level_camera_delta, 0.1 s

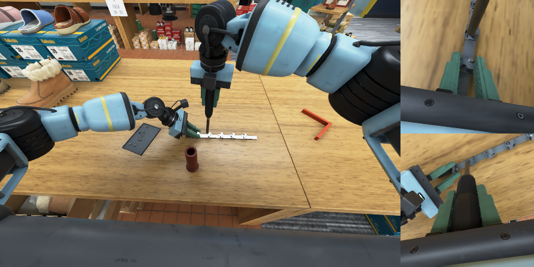R 31 298 357, -1 100 -1, 98 1 -22, 27. L -14 469 355, 74 67 -2, -3 0 -100, 19. Base. Camera 1251, 0 80 60, 100 0 0

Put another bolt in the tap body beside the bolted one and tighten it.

R502500501500500500473 L500500500500500500481 B500500500
